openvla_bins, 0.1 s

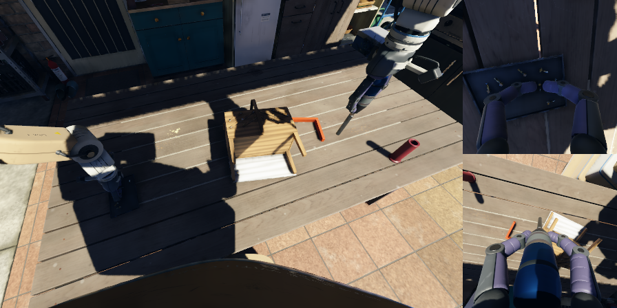R 324 -124 491, 0 58 82, -87 41 -28, 22, tips 0 -21 145, 0 18 146. L -421 130 729, -22 47 85, -28 -87 41, 8, tips 0 12 130, 0 -12 131. Base. Head 0 55. Camera 678, 0 -57 -82

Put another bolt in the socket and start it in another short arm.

128 128 128 128 128 128 15 128 128 128 128 128 128 128 128 128 128 128 128 0 128 128 128 128 129 128 128 128 128 128 128
